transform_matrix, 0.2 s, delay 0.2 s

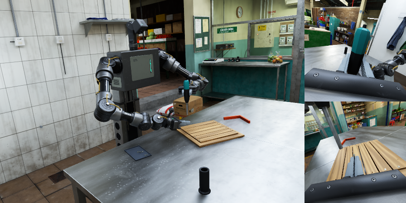R 540 -22 90, 42 89 -20, 91 -42 0, 2. L 526 -7 271, 57 -82 -1, -82 -57 0, 32. Base. Camera 1369 -1083 588, -71 66 -25, 69 72 -7
right matrix: 0.082 0.906 0.416 0.540 0.179 -0.424 0.888 -0.022 0.980 0.001 -0.197 0.090; gripper: 0.002
left matrix: 0.009 -0.819 0.574 0.526 -0.009 -0.574 -0.819 -0.007 1.000 0.002 -0.012 0.271; gripper: 0.032
base: 0.000 0.000 0.000

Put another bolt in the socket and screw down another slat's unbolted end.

right matrix: 0.040 0.905 0.424 0.515 0.091 -0.426 0.900 -0.007 0.995 0.002 -0.099 0.096; gripper: 0.003
left matrix: 0.006 -0.820 0.573 0.523 -0.007 -0.573 -0.820 -0.006 1.000 0.001 -0.009 0.258; gripper: 0.000
